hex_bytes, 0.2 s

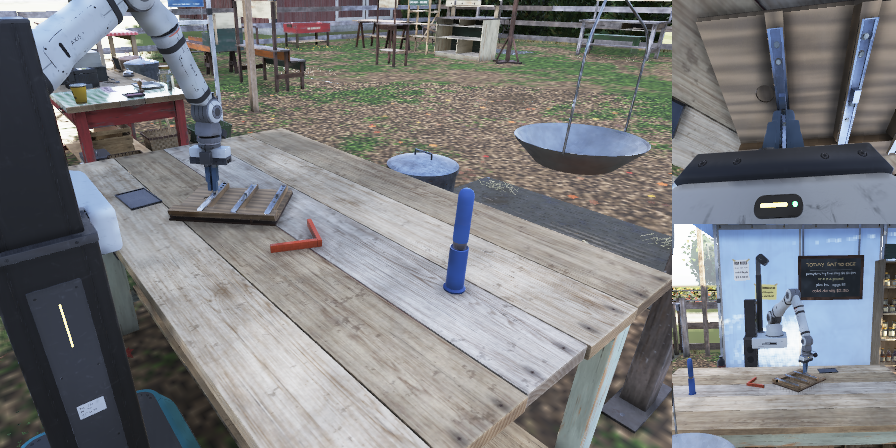R -372 514 1323, -2 100 -8, 99 1 -12, 5. Base. Camera 578, 0 44 90, 100 0 0

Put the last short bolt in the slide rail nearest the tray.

7E8800831800800800FFF800800800
